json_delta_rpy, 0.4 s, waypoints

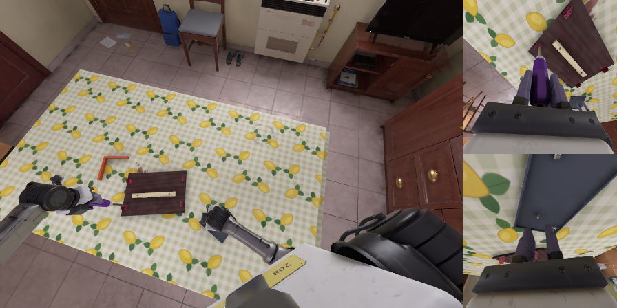R 260 59 45, 17 24 -96, -82 57 0, 22. L 510 406 224, 2 0 -100, 12 -99 0, 29. Base. Camera 209 -27 876, 32 -17 -93, -48 -88 0

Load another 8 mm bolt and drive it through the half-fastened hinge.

{"right": {"position": {"x": 0.0, "y": 0.9, "z": 1.0}}, "left": {"position": {"x": 0.6, "y": 0.2, "z": -9.0}, "grip": 0.00}, "base": {"forward": 0.1, "left": 0.1, "turn_left": 0.0}}
